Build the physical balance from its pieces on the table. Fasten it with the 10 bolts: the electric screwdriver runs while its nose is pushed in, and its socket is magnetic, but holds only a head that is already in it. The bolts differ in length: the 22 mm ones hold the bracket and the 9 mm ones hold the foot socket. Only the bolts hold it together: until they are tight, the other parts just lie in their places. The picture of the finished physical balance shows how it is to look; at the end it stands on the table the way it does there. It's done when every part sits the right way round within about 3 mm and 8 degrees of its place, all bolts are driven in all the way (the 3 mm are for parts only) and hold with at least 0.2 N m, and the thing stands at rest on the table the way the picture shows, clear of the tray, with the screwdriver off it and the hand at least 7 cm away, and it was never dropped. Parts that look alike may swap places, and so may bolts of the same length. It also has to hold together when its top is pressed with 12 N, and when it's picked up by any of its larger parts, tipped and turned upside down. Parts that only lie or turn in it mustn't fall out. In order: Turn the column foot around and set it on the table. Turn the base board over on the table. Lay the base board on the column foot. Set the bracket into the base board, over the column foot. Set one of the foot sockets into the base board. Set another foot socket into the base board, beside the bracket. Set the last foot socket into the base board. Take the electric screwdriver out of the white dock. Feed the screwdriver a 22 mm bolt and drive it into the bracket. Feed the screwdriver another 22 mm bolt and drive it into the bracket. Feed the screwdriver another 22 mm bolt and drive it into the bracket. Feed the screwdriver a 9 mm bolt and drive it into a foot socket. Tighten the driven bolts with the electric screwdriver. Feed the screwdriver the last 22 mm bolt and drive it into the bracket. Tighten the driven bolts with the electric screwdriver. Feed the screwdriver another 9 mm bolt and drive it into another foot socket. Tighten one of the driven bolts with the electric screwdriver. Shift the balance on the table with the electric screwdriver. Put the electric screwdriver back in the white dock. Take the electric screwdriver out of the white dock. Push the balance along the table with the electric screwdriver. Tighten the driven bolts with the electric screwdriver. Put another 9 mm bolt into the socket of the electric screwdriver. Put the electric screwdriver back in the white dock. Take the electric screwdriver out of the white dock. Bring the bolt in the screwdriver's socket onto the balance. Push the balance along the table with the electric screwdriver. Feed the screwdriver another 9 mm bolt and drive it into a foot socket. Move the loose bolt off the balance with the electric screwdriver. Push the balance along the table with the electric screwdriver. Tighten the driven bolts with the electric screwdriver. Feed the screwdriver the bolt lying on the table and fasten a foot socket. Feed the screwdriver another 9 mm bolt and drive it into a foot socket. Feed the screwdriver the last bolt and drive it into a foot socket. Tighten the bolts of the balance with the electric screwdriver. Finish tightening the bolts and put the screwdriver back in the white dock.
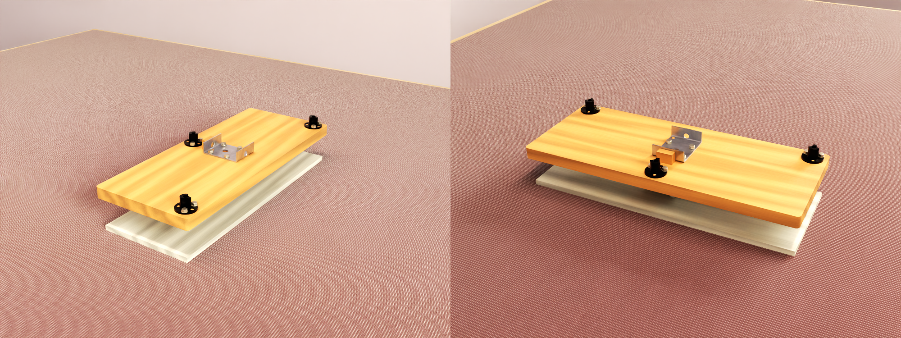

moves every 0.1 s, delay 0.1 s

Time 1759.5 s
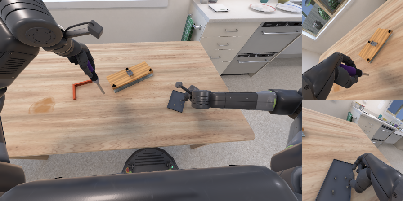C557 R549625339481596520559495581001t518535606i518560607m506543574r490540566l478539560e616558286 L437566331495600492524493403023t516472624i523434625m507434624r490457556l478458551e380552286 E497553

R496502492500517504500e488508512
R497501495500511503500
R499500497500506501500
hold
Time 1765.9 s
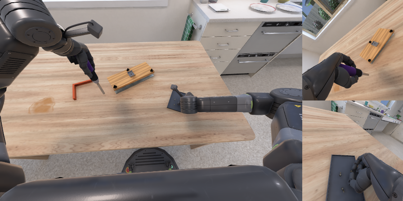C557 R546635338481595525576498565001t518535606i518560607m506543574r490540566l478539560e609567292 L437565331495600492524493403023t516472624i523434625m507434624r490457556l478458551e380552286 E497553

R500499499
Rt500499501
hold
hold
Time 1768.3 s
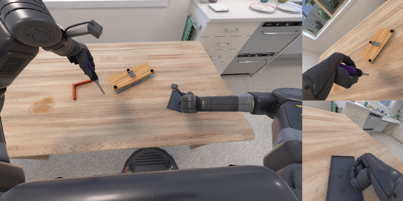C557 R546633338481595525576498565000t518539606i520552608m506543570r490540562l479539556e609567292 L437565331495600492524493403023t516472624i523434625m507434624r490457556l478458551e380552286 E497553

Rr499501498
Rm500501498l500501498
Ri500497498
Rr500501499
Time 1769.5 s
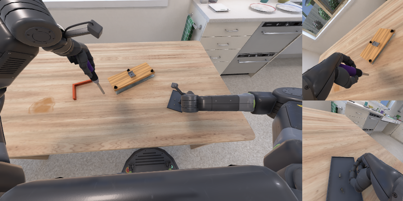C557 R546632338481595525576498565000t518539606i519551608m506544566r490542559l479540553e610566292 L437565331495600492524493403023t516472624i523434625m507434624r490457556l478458551e380552286 E497553

hold
hold
hold
hold
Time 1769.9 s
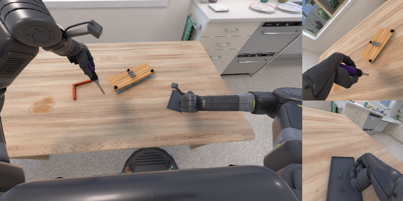C557 R546632338481595525576498565000t518539606i519551608m506544566r490542559l479540553e610566292 L437565331495600492524493403023t516472624i523434625m507434624r490457556l478458551e380552286 E497553

hold
hold
hold
hold
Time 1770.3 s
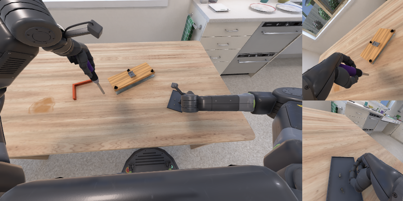C557 R546632338481595525576498565000t518539606i519551608m506544566r490542559l479540553e610566292 L437565331495600492524493403023t516472624i523434625m507434624r490457556l478458551e380552286 E497553

hold
R497499499500498500500 L503498499500500498500
R493498499500496501500 L506498500500500496500e498496498
R488498498500493501500 L510499501500499492500e496493497
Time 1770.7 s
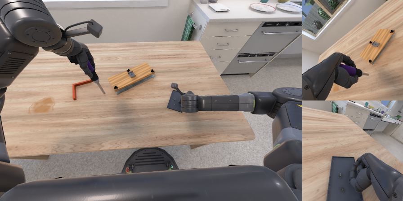C557 R546632338480595524575499567000t518539606i519551608m506544566r490542559l479540553e610566292 L438565331496600492524493403023t515472624i523434625m507434624r490457556l478458551e380552286 E497553

R483499498501489501500 L514500503499499489500e496494496
R476500498501485501500 L520502504499499484500
R471498499501483501500 L524503505499499481500
R469500498500482501500 L524510505499499479500
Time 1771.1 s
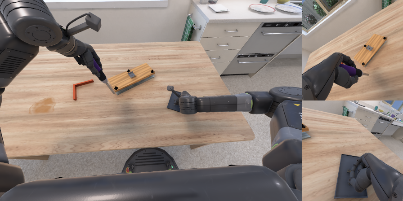C558 R544640337475594521562499579000t518539606i519551608m506544566r490542559l479540553e615575294 L452575332514599491525487404023t515472623i523434625m507434625r490457556l478458551e386560283 E497553

R468499499501481502500e492499509 L521515505499499477500
R467499499501480502500 L516523505499498475500e488526480
R466499498501480502500 L512530504498498475500
R467499498501480502500 L508537503498498474500
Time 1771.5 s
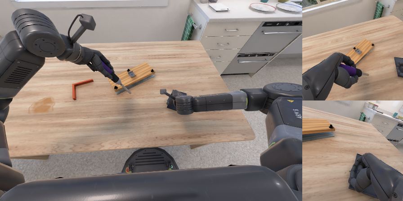C557 R522632337468594513536499593000t518539606i519551608m506544566r490542559l479540553e604566297 L455576335548587488519476405023t515472623i523434625m507434625r490457556l478458551e376563278 E497553

R468500498501480502500e490497508 L505542502499498473500
R471502498501482502500 L503547502499498474500
R475502498501485502500 L504547503500499476500
R481504498500488501500 L506546503500499478500t502478492
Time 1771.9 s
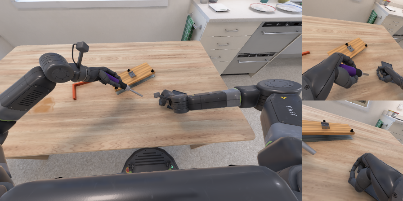C557 R510633336463593506512499599000t518539606i519551608m506544566r490542559l479540553e600566300 L458594337576564487511469406023t515472623i523434625m507433625r490457556l478458551e372574263 E497553

R487504499500491501500 L507542502501499481500
R493504500 L507536500502500485500
R497503499500498501500 L506530499504501488500
R499501499 L506525499505502491500
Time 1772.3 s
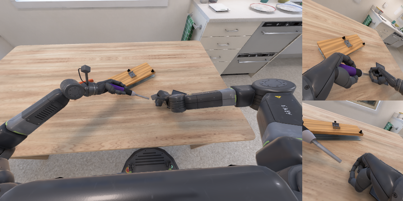C557 R506634336462593502504499600000t518539606i519551608m506544566r490542559l479540553e598567301 L461607337587547488504468405023t515472623i523434625m507433625r490457556l478458551e373582257 E497553

L505521500506502493500
L506519499506502495500
L506517498506502495500
L505514498505501496500
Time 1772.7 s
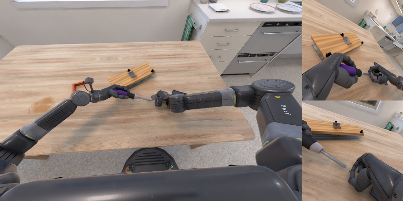C557 R506635336462592502503499600000t518539606i519551608m506544566r490542559l479540553e598567301 L464616337591540488498476403023t515472623i523434625m507433624r490457556l478458551e375588254 E497553

L504511499504501497500
L503507499502501498500
L503503499501501498500
L501500499501500499500
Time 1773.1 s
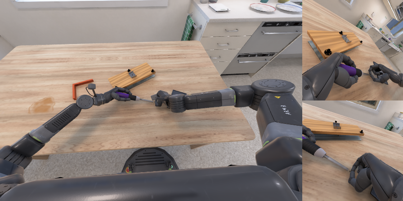C557 R506635336462592502504499600000t518539606i519551608m506544566r490542559l479540553e598567301 L465621337593536488495480402023t515472623i523434625m507433624r490457556l478458551e378593252 E497553

hold
hold
Lt503478492
hold
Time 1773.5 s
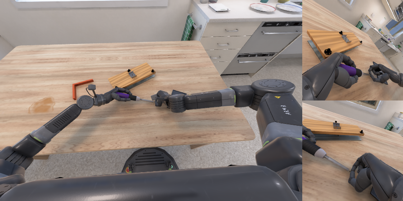C557 R506635336462592502504499600000t518539606i519551608m506544566r490542559l479540553e598567301 L465621337593535489495481402023t515472623i523434625m507433624r490457556l478458551e379594252 E497553

hold
Lt503478493
hold
hold
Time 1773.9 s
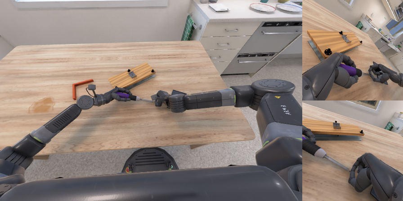C557 R506635336462592502504499600000t518539606i519551608m506544566r490542559l479540553e598567301 L465621337593535489495481402023t515472623i523434625m507434624r490457556l478458551e379594252 E497553

hold
hold
hold
hold
